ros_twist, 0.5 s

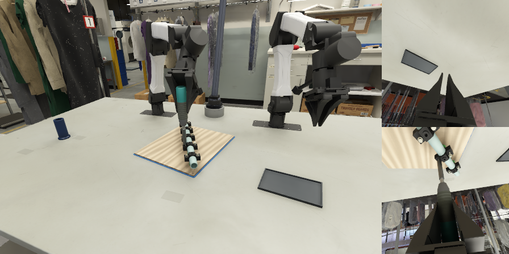R 419 15 172, 70 7 -71, -10 99 0, 31. L 313 402 128, 40 14 -91, -31 95 0, 12. Camera 971 268 381, -84 -35 -41, -37 93 -4

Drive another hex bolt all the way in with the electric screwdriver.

right_twist: {linear: {x: 0.000, y: 0.001, z: -0.006}, angular: {x: 0.00, y: 0.00, z: 0.00}}
right_gripper: {position: 0.021}
left_twist: {linear: {x: 0.000, y: 0.000, z: 0.000}, angular: {x: 0.00, y: 0.00, z: 0.00}}
left_gripper: {position: 0.013}
